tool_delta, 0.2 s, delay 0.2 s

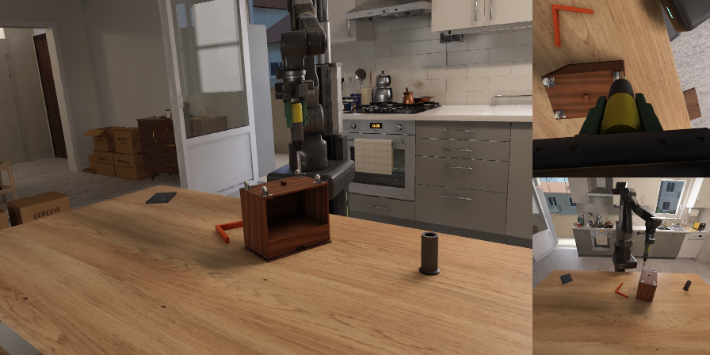R 80 155 1345, 0 100 1, 85 0 53, 38. Base. Camera 503, -2 23 97, 100 7 0

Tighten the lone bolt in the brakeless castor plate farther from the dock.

R500500497500500495490 B500500500
